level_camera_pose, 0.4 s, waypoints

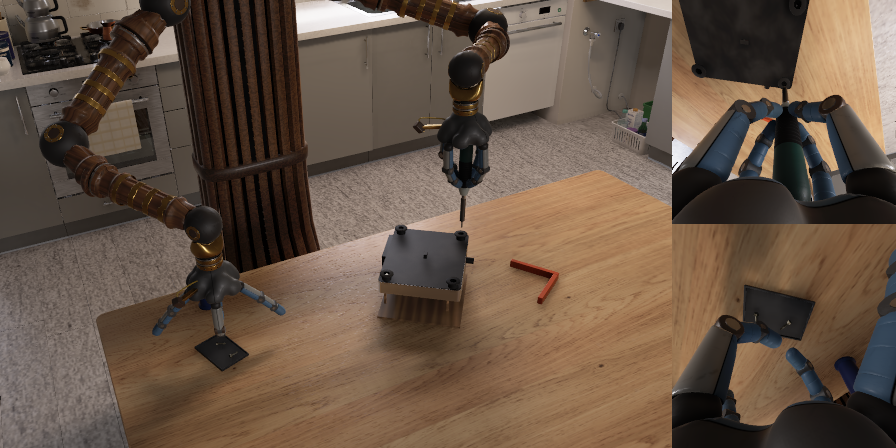R -314 1014 1238, 0 100 0, -20 0 98, 16, tips 0 -18 163, 145 0 157, 0 17 163, -146 0 157. L 288 771 1487, 4 100 2, -64 1 77, 24, tips 0 22 178, 17 1 178, 0 -21 177, -28 1 178. Base. Camera 1832, -2 51 86, 100 4 0
R421754560500600500480500598016t500500500i500500500m500500500r500500500 L572693622504600502436501577024t500500500i500500500m500500500r500500500 B500500500

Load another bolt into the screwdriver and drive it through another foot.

Rt500501500m500499500r501500500 L572695622504600502436501577009t504478487i475498484m495538472r538500473
